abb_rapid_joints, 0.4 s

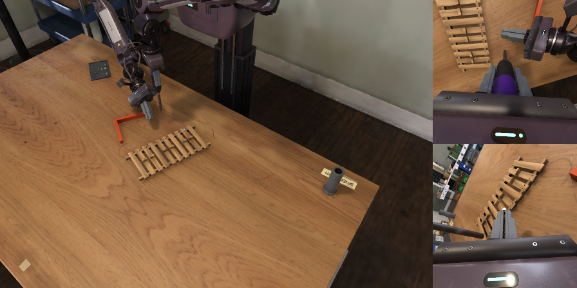R joints 60 53 -124 106 25 3 -80, 411 -45 79, 43 81 -40, 48 -58 -65, 2. L joints 116 7 -112 112 -64 17 -14, 366 -24 242, 0 0 -100, -46 -89 0, 31. Torso joints 774. Base. Camera 994 727 964, -53 -40 -75, -61 79 1
T_ROB_R: MoveAbsJ [60.0,53.1,-124.2,105.8,25.1,3.5,-80.4], vmax, fine, tool0;
T_ROB_R: g_MoveTo 1.6;
T_ROB_L: MoveAbsJ [116.0,7.4,-112.0,111.5,-63.5,17.1,-14.0], vmax, fine, tool0;
T_ROB_L: g_MoveTo 31.1;
Set_torso [773.8];
Set_base [0.0,0.0,0.0];

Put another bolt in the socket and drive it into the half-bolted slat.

T_ROB_R: MoveAbsJ [48.6,52.9,-123.6,104.7,39.4,4.7,-123.0], vmax, fine, tool0;
T_ROB_R: g_MoveTo 0.0;
T_ROB_L: MoveAbsJ [115.8,5.3,-112.7,110.2,-62.1,16.8,-20.4], vmax, fine, tool0;
T_ROB_L: g_MoveTo 0.0;
Set_torso [772.7];
Set_base [-0.1,0.2,0.0];
